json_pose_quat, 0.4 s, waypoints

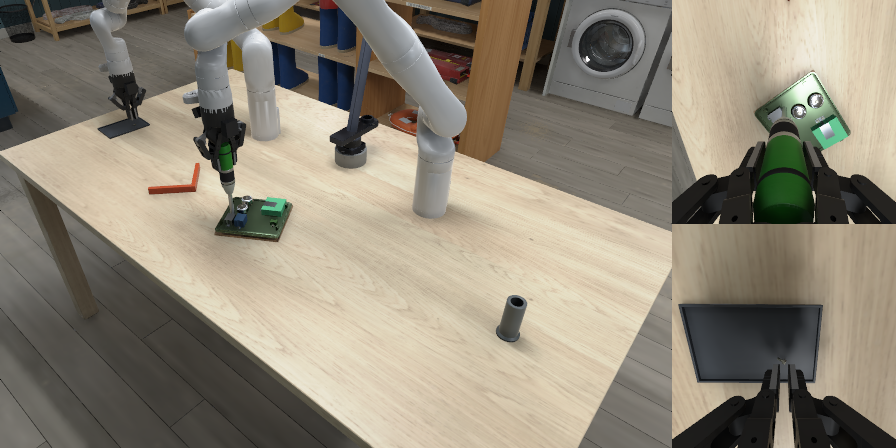R 313 -725 54, 0 0 -100, -100 8 0, 8. L 450 -32 191, 0 0 -100, -100 7 0, 39. Camera 1103 897 831, -60 -52 -61, -66 75 0
{"right": {"position": [0.313, -0.725, 0.054], "rotation": [0.001, -0.679, 0.734, 0.001], "gripper": 0.008}, "left": {"position": [0.450, -0.032, 0.191], "rotation": [0.000, -0.682, 0.731, -0.003], "gripper": 0.039}}

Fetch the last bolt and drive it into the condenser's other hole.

{"right": {"position": [0.317, -0.726, 0.053], "rotation": [-0.002, -0.488, 0.873, 0.001], "gripper": 0.009}, "left": {"position": [0.449, -0.031, 0.187], "rotation": [-0.004, -0.682, 0.731, -0.002], "gripper": 0.030}}
